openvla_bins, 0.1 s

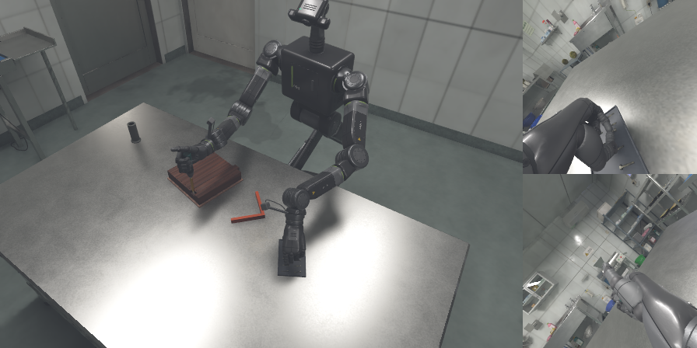R -260 -21 1236, 11 64 -76, -99 3 -12, 0, tips 67 94 79, 22 48 75, 5 42 72, -11 39 70, -29 45 73. L 90 298 1219, -1 77 64, 8 -64 77, 0, tips 18 -39 107, 19 -52 108, 6 -45 64, -10 -42 57, -22 -42 52. Base. Camera 1059, 1 -73 -68

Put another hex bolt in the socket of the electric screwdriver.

128 128 128 128 128 128 0 128 128 128 128 128 128 128 128 128 128 128 128 128 128 128 128 128 128 128 128 128 1 128 128 128 128 128 128 128 128 128 128 128 128 128 128 128 128 128 128
